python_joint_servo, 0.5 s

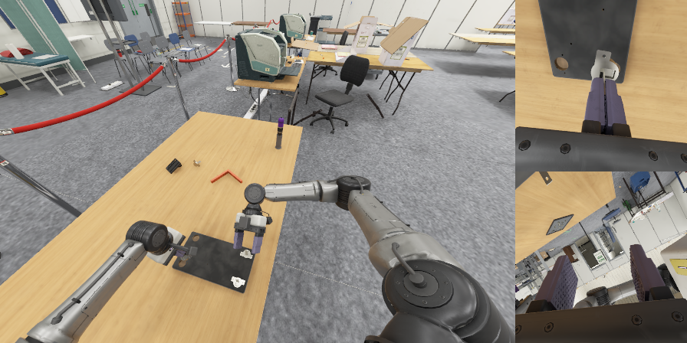R joints 38 56 -55 106 124 -78 -63, 376 -203 956, -44 76 -47, -89 -29 36, 60. L joints 77 7 -97 71 86 -71 78, 562 -50 907, -3 -16 -99, -26 95 -14, 0. Torso joints 382. Base. Head -50 46. Camera 212 -62 1533, 45 -53 -72, -77 -64 0
right.servo_j([0.656, 0.984, -0.957, 1.859, 2.162, -1.359, -1.103])
right.gripper.move(0.060)
left.servo_j([1.340, 0.130, -1.685, 1.232, 1.500, -1.234, 1.370])
left.gripper.move(0.000)
torso.move(0.382)
base.move(0.000, 0.000, 0.000)
head.move(-0.874, 0.803)

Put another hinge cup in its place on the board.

right.servo_j([0.657, 0.984, -0.956, 1.859, 2.162, -1.360, -1.101])
left.servo_j([1.283, 0.012, -1.773, 0.937, 1.448, -1.234, 1.387])
head.move(-0.872, 0.805)
